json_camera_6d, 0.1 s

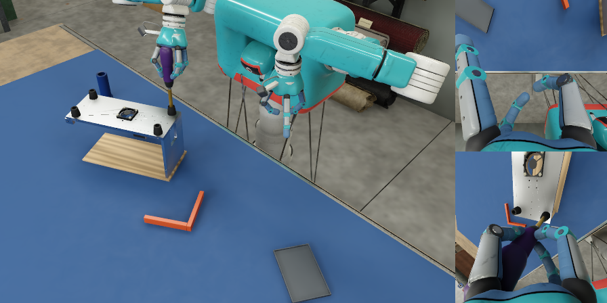R -160 -213 1170, -12 94 32, 84 -7 54, 23, tips 0 -22 120, 16 0 118, 0 14 118, -20 0 120. L 137 -94 1058, -1 75 66, -100 -1 0, 13, tips 0 13 112, 96 0 109, 0 -13 111, -96 0 109. Base. Camera 910, 1 -75 -66
{"right": {"position": [-0.160, -0.213, 1.170], "rotation": [-0.532, -0.335, 0.778, 0.838, -0.074, 0.541], "gripper": 0.023, "thumb": [0.000, -0.022, 0.120], "index": [0.016, 0.000, 0.118], "middle": [0.000, 0.014, 0.118], "ring": [-0.020, 0.000, 0.120]}, "left": {"position": [0.137, -0.094, 1.058], "rotation": [-0.005, 0.662, -0.750, -1.000, -0.011, -0.003], "gripper": 0.013, "thumb": [0.000, 0.013, 0.112], "index": [0.096, 0.000, 0.109], "middle": [0.000, -0.013, 0.111], "ring": [-0.096, 0.000, 0.109]}, "base": [0.000, 0.000, 0.000]}

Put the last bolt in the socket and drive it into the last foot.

{"right": {"position": [-0.160, -0.209, 1.173], "rotation": [-0.530, -0.339, 0.777, 0.840, -0.082, 0.537], "gripper": 0.008, "thumb": [0.000, 0.004, 0.103], "index": [-0.006, -0.011, 0.104], "middle": [-0.001, 0.003, 0.112], "ring": [0.009, -0.011, 0.100]}, "left": {"position": [0.136, -0.093, 1.058], "rotation": [-0.005, 0.662, -0.749, -1.000, -0.010, -0.002], "gripper": 0.013, "thumb": [0.000, 0.013, 0.112], "index": [0.096, 0.000, 0.109], "middle": [0.000, -0.013, 0.111], "ring": [-0.096, 0.000, 0.109]}, "base": [0.000, 0.000, 0.000]}
